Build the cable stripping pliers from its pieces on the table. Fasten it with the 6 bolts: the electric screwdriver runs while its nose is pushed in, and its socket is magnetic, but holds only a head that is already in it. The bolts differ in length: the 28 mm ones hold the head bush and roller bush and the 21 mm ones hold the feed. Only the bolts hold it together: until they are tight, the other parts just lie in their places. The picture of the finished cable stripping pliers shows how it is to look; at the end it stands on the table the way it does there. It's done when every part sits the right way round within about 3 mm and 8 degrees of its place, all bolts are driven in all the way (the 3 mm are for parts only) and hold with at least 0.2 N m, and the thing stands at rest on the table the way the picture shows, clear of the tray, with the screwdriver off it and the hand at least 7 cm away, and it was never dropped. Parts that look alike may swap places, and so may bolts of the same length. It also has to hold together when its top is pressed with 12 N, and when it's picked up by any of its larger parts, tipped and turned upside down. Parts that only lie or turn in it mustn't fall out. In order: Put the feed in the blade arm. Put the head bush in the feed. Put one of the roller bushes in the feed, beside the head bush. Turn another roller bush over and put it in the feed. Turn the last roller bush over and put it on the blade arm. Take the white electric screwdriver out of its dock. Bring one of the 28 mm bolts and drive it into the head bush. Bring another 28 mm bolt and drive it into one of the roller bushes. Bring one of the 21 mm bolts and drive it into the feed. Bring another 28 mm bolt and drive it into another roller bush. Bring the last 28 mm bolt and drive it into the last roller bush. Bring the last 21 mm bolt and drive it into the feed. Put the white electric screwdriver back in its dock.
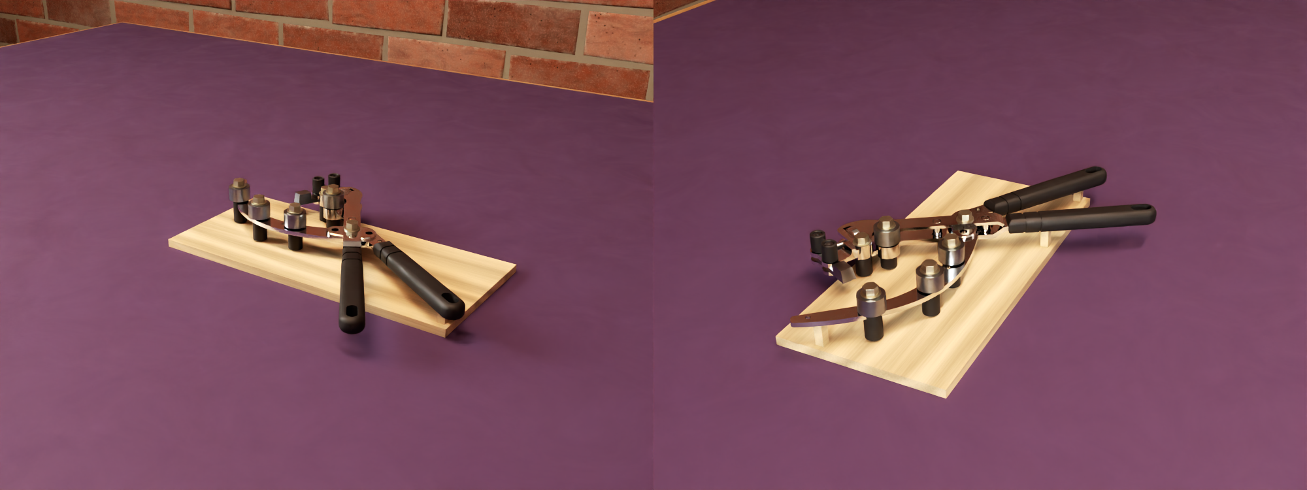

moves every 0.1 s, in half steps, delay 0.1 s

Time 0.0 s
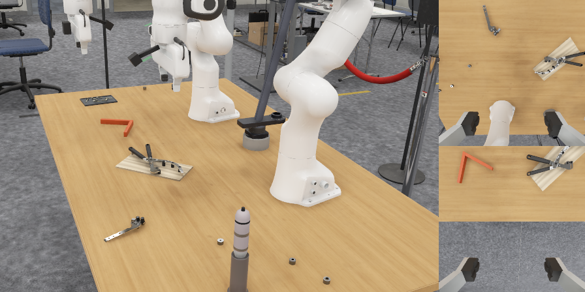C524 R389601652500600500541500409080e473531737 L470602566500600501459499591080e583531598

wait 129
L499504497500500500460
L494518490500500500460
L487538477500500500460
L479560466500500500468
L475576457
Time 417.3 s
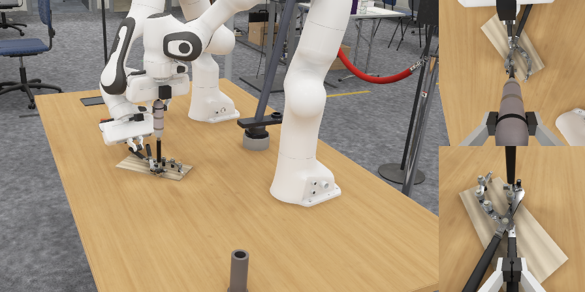C524 R436682636545566440420500440002e456549709 L456637610499600502582500557032e559528592

L500504500
L500504500
L500504500
L500506500
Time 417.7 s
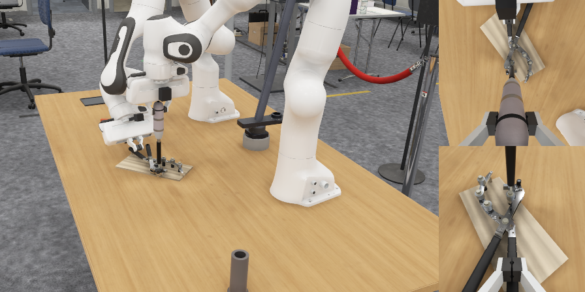C524 R436682636545566440420500440002e456549709 L456639610499600502582500557032e558528592

L500504500
L500504500
L500504500
L500504500
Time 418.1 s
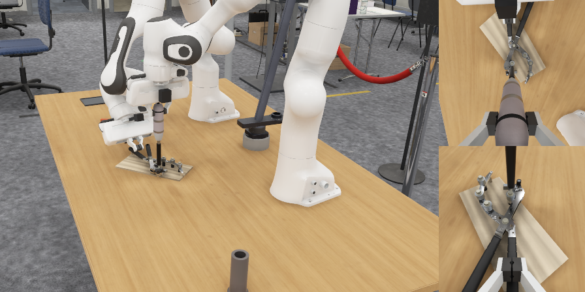C524 R436682636545566440420500440002e456549709 L456640610499600502582500557032e557528592

L500502500
L500502500
hold
L500498500
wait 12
L500500500
L500504500
L500506500
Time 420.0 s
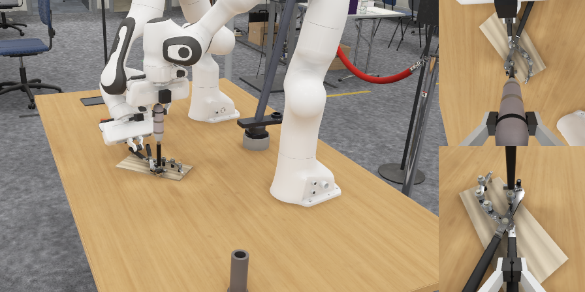C524 R436682636545566440420500440002e456549709 L456641610499600502582500557032e557528592

L500508500
L500508500
L500508500
L502508501
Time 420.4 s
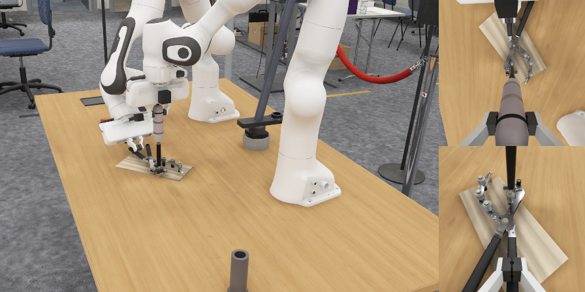C524 R436682636545566440420500440002e456549709 L456641610499600502582499557032e556528592

L503508499
L503508499
L500510500
hold
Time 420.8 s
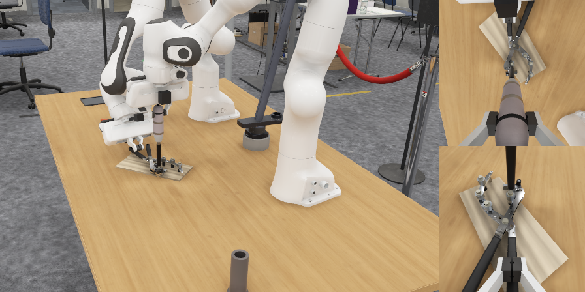C524 R436682636545566440420500440002e456549709 L456641610499600502582500557032e556528592

L500510500
hold
hold
hold
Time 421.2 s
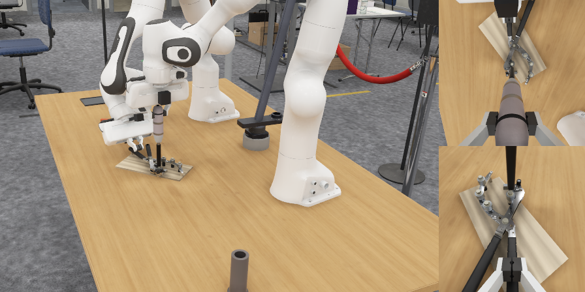C524 R436682636545566440420500440002e456549709 L456642610499600502582499557032e555528592

L503510499
hold
hold
hold
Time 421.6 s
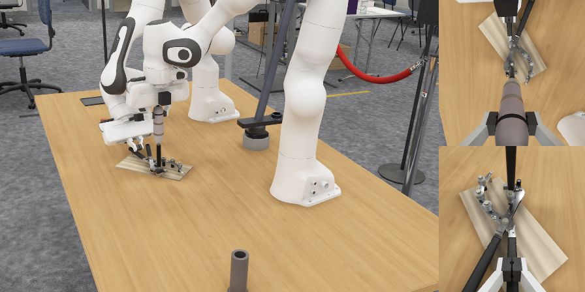C524 R436682636545566440420500440002e456549709 L456642610499600502582500557032e555528592

hold
L500510500
hold
L502510501
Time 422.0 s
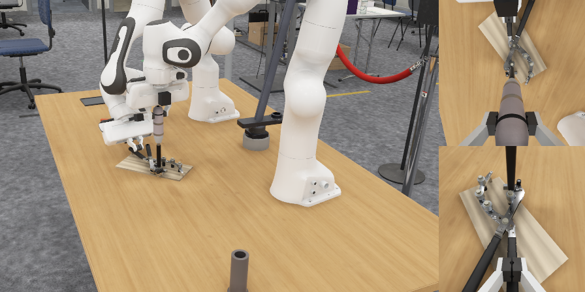C524 R436682636545566440420500440002e456549709 L456642610499600502582499557032e555528592

hold
hold
hold
L500510500
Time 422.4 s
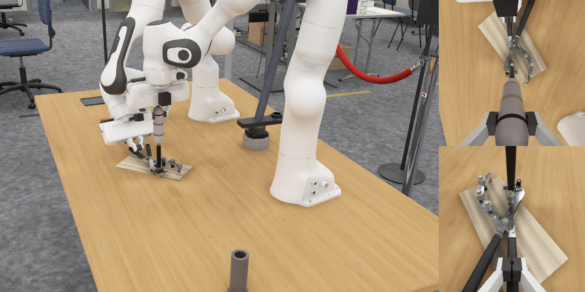C524 R436682636545566440420500440002e456549709 L456642610499600502582500557032e555528592

hold
hold
hold
L503510499
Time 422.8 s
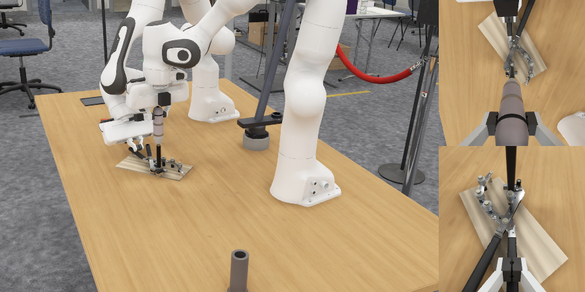C524 R436682636545566440420500440002e456549709 L456643610500600502582499557032e555528592

hold
hold
hold
hold
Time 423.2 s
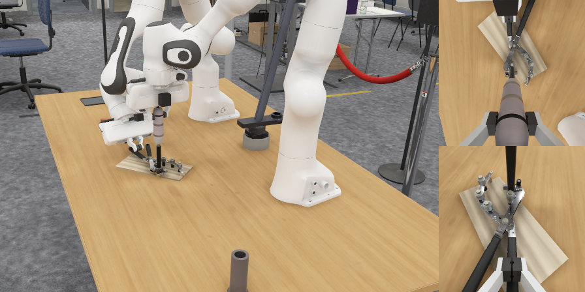C524 R436682636545566440420500440002e456549709 L456643610499600502582500557032e555528592

hold
hold
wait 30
R500502500
R500504500
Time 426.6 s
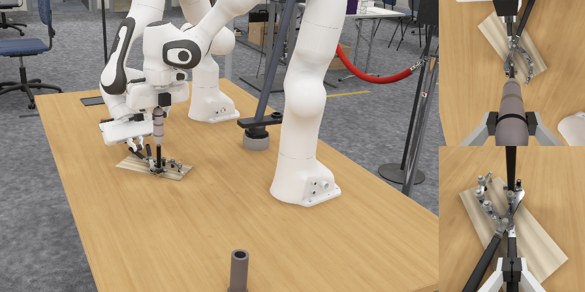C524 R436682636545566440420500440002e456549709 L456643610499600502582500557032e555528592

hold
R500502500
R500502500 L502504501
R500504500 L502502501
R500504500 L502500501
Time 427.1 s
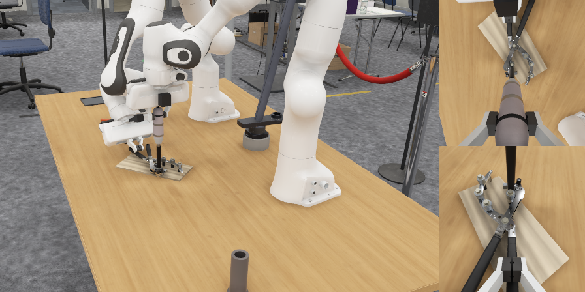C524 R436683636545566440420500440002e456549709 L456643610499600502582500557032e555528592

L501500498
R500502500 L500498500
R500502500 L500498500
R500504500 L502494501
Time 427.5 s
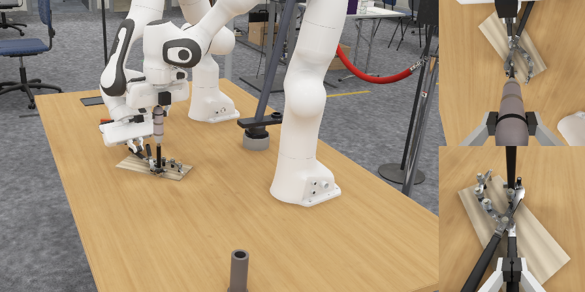C524 R436684636545566440420500440002e456550708 L456642610499600502582500557032e555528592

R500506500 L500488500
L500480500
L500480500
L500490500
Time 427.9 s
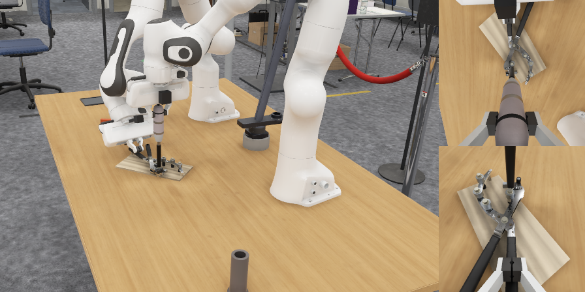C524 R436684636545566440420500440002e456550708 L456640610499600502582500557032e557528592

hold
hold
R502486501 L500498500
R501458503 L500496500
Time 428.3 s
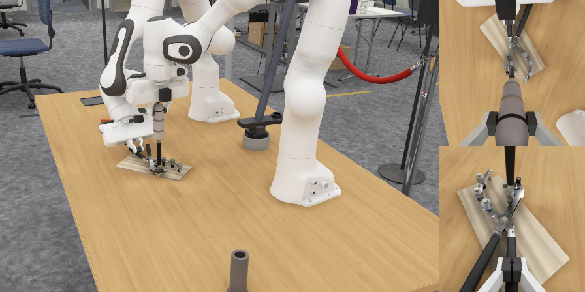C524 R436684636545566440420500440002e456550708 L456639610499600502582500557032e558528592

R496436507500498504500 L503476495500498500500
R488436518502494510500 L506452485500496500500
R474446541505486521500 L513444462500490500500
R457456563508478532500 L526458439500482500500
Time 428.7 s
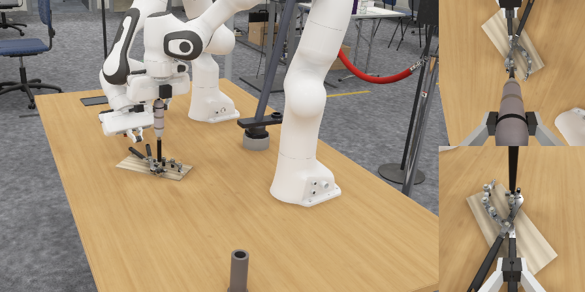C524 R436673638544567441421497439002e461543715 L457635609499600502582500558032e561528592

R448464581512472538500 L535474417500476500500e557504503
R443466590513468543500 L543482403500472500500
R441466593516464542500 L548486397498470499500
R439466594517462541500 L549486395498470499500
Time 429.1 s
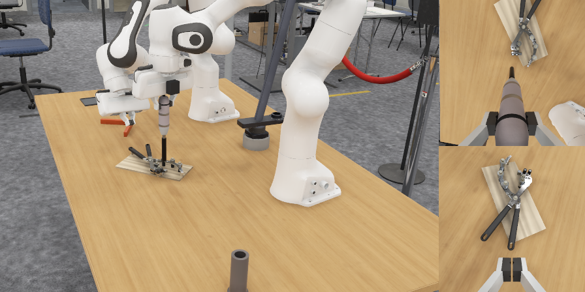C524 R426665654535582454436484425002e467535726 L463628593498600502571500570032e573528591

R438466596520460540500 L549486395498470499500
R438466596521458538500 L550486393500468500500
R439464597522458535500 L550486393500468500500
R439464599523458533500 L548488392498470499500
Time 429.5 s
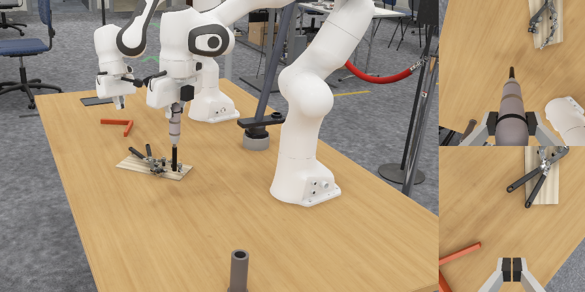C524 R414657673520594473466481408002e473531738 L473626571498600502554500584032e583530593

R441466591523460528500 L547488394498470499500
R448472581524464524500 L547488394498470499500
R460478563520472517500 L547488394498468499500
R472484544516482513500 L547488394498468499500
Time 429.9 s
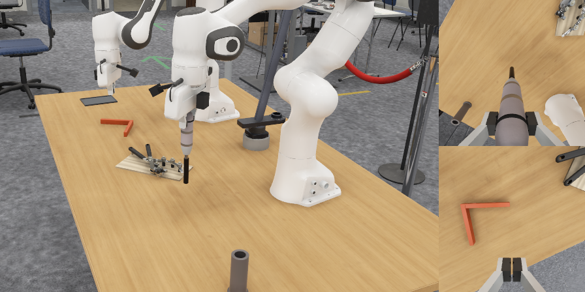C524 R403650692506600493497493400002e478529747 L483624548497600502534499594032e587531595

R483492523510490507500 L547486394498470499500
R493498510 L546484393498470499500
L547484391498470499500
L549486390500470500500
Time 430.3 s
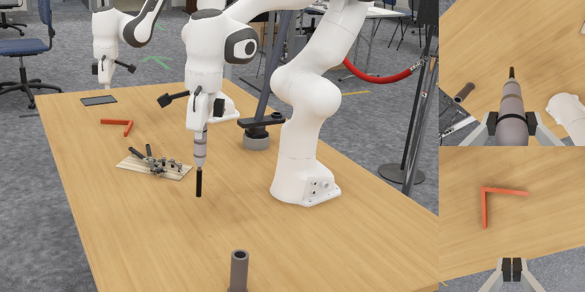C524 R399648698500600500507500400002e479528749 L493621526497600501513499599032e584530595

L549488390499468502500
L548486392497468501500
L546486393498470499500
L546486393500470500500
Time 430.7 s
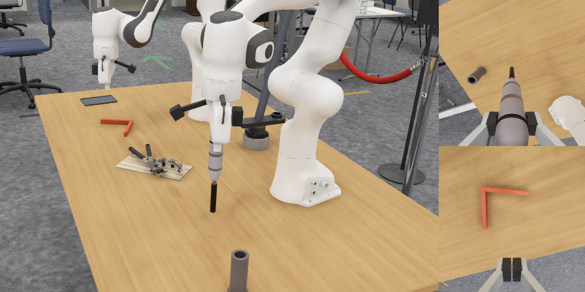C524 R399648698500600500507500400002e479528749 L503618504496600500490499599032e577529591

L545488395500470500500
L545488395498470499500
L538490411498474499500
L533492429498480499500
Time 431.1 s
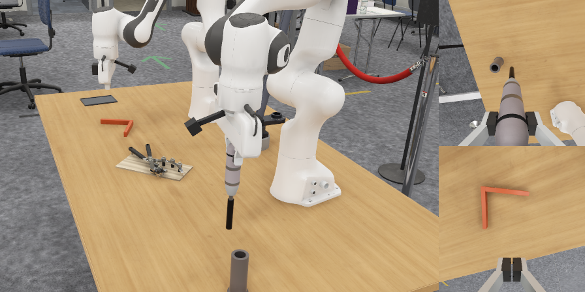C524 R399648698500600500507500400002e479528749 L512616482496600500469499595032e568528582

L520498454497488501500
L509508475498494499500
L503510490
L501506498500498500500
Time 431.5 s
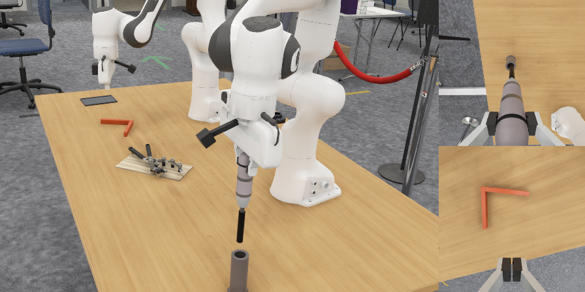C524 R399648698500600500507500400002e479528749 L516616471496600499459499591032e563528577

hold
hold
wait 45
L500502500
L500516500
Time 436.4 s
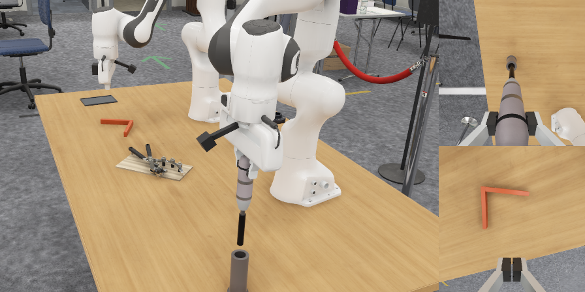C524 R399648698500600500507500400002e479528749 L517617471496600499458499591032e563529576

L500530500
L500536500
L500532500
L500530500
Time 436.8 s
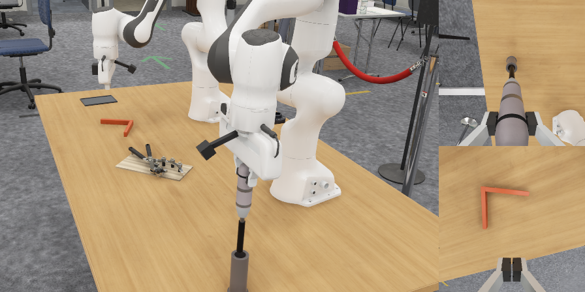C524 R399648698500600500507500400002e479528749 L516622471496600499458499591032e561529575

L500530500
L500540500
L500552500
L500560500
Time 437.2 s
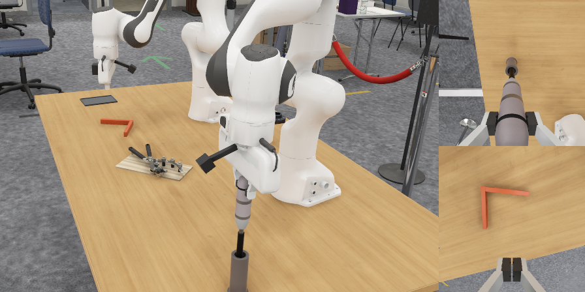C524 R399648698500600500507500400002e479528749 L516629471496600499458499591032e558529572

L500558500
L500548500498500499500
L502538501
L500526500
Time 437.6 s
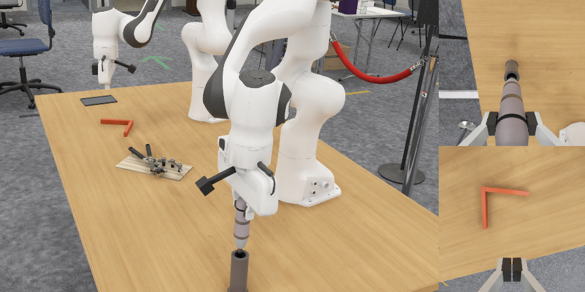C524 R399648698500600500507500400002e479528749 L516642471497600499458499591032e553531568

L500520500
L500514500
L500512500
L500508500
